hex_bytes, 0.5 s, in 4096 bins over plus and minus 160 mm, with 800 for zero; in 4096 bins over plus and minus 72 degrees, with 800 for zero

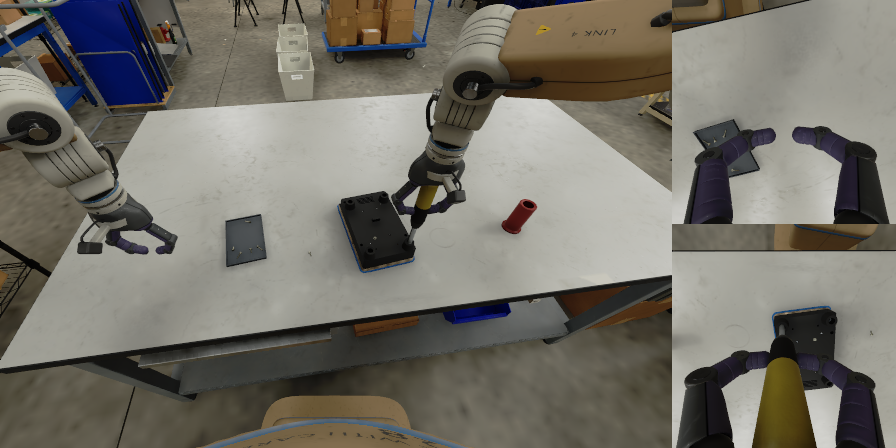R 170 415 373, -3 100 2, -100 -3 -9, 23, tips 0 -21 129, 0 19 130. L -369 466 311, 0 100 0, -100 0 0, 17, tips 0 17 130, 0 -16 131. Base. Head 0 50. Camera 573, 0 77 64, 100 0 0

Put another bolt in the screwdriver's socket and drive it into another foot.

7FF7F880B800800800EF3800800800800800800800800800800800800DE7800800800800800800800800800800800
